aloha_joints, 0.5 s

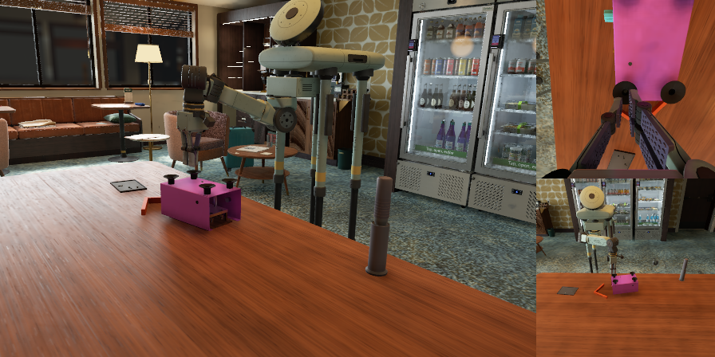R joints 9 111 -94 66 -72 96 -45, 790 258 162, 3 -4 -100, 98 21 2, 10. Torso joints 580. Base. Camera 1398 1391 419, -61 -76 -24, -78 62 2
[0.154, 1.938, -1.641, 1.160, -1.253, 1.672, -0.777, 0.08, 0.580, 0.000, 0.000, 0.000]

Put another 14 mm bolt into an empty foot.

[0.154, 1.944, -1.638, 1.155, -1.250, 1.680, -0.781, 0.08, 0.580, 0.000, 0.000, 0.000]
